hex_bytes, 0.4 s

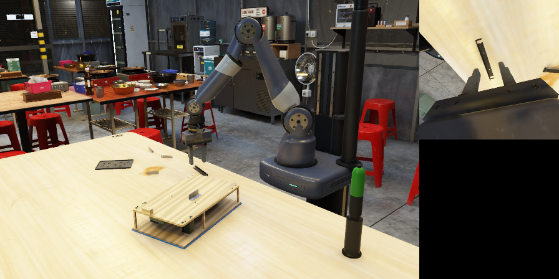R -63 523 1447, 0 100 0, -89 0 -46, 44. Base. Camera 1332, -1 29 96, 100 3 0

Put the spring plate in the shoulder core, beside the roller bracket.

8047F883F800800800990800800800
